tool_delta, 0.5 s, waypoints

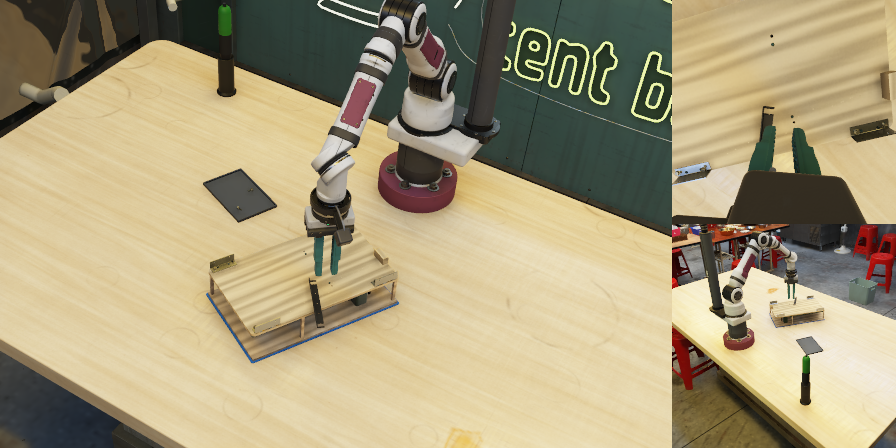R 46 1183 1221, 0 100 3, 98 -1 19, 17. Camera 1301, 4 66 75, 100 -5 0

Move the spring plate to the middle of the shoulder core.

R471485521500497505500
